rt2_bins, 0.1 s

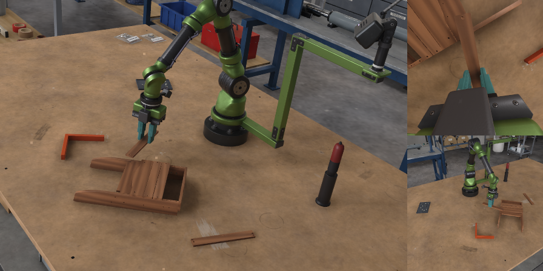R 358 -5 851, 3 -5 -100, 50 -86 6, 25. Camera 1159 1131 1696, -59 -63 -51, -77 62 11

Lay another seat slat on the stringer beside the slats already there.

0 129 146 128 127 127 136 255
